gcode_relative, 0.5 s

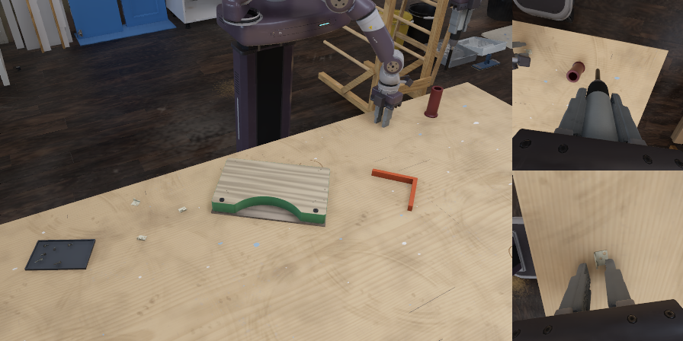R 383 187 14, 0 0 -100, 98 21 0, 24. L 374 456 295, 0 -1 -100, 0 100 -1, 32. Base. Camera 1428 -832 899, -70 35 -62, 45 89 -1

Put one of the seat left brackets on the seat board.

T1 G91 G1 X-0.5 Y-0.2 Z0.4 A0.4 B-0.2 C0.0 S0.0
T2 G91 G1 X0.0 Y0.0 Z0.0 A0.0 B0.0 C0.0 S22.1
